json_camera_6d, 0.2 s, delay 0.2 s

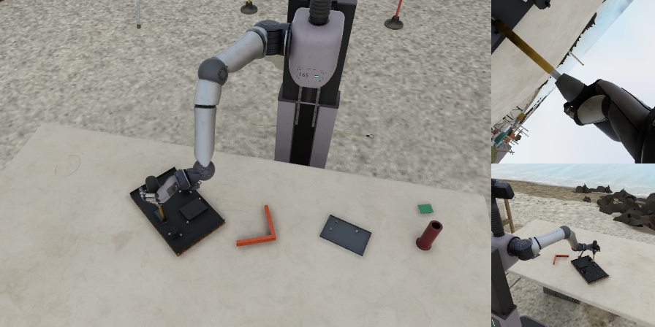R -317 93 1184, -96 -3 29, -22 74 -64, 0, tips 13 37 102, 18 42 103, 4 38 101, -10 40 99. Base. Camera 1125, -1 -65 -76
{"arm": {"position": [-0.317, 0.093, 1.184], "rotation": [0.192, 0.674, 0.714, -0.219, 0.738, -0.638], "gripper": 0.000, "thumb": [0.013, 0.037, 0.102], "index": [0.018, 0.042, 0.103], "middle": [0.004, 0.038, 0.101], "ring": [-0.010, 0.040, 0.099]}, "base": [0.000, 0.000, 0.000]}

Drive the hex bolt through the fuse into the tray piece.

{"arm": {"position": [-0.316, 0.091, 1.182], "rotation": [0.194, 0.673, 0.713, -0.220, 0.738, -0.638], "gripper": 0.000, "thumb": [0.021, 0.060, 0.090], "index": [0.016, 0.020, 0.089], "middle": [0.004, 0.036, 0.100], "ring": [-0.010, 0.040, 0.099]}, "base": [0.000, 0.000, 0.000]}
